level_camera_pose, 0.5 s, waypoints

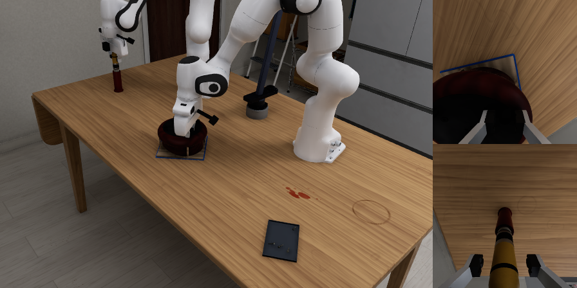R -472 685 1862, -1 100 0, 66 1 -75, 56. L -79 754 1288, 0 100 1, -30 1 -96, 24. Camera 859, 1 53 85, 100 -3 0
R382671715499600500566501425056 L480688572500600501470501404024

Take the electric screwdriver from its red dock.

R382671715499600500566501425000 L480688572500600501471501404024
